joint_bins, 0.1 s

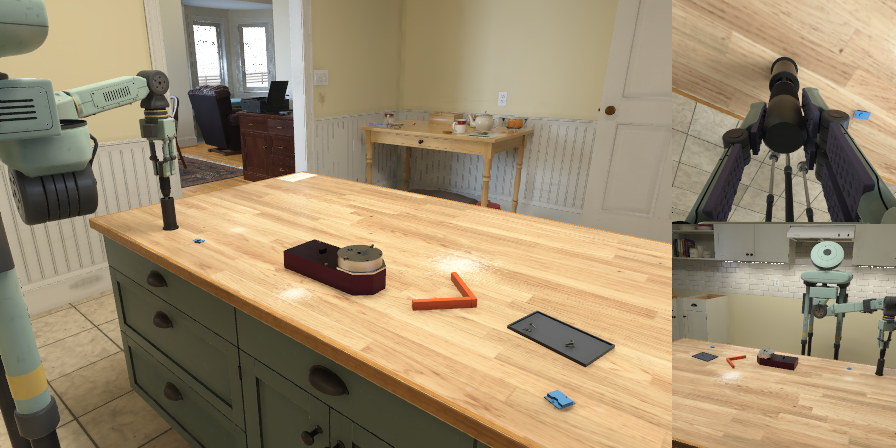R joints -85 102 82 75 81 101 -18, 631 436 945, 0 0 -100, 45 -89 0, 30. Torso joints 620. Base. Camera 4 -860 1222, 69 65 -32, 68 -73 -1

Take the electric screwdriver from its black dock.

129 131 126 124 126 131 130 1 128 128 128 128
